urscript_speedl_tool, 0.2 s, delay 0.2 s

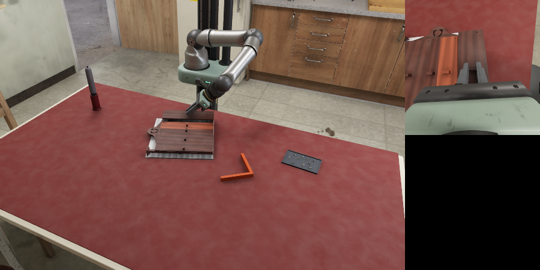R -65 792 1300, -73 68 3, 4 0 100, 17. Base. Camera 1616, 0 58 81, 100 0 0

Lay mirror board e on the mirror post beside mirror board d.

speedl(in_tool([0.001, 0.000, 0.003, 0.00, 0.00, 0.00]), a=5)
rq_move(255)
set_base([0.000, 0.000, 0.00])
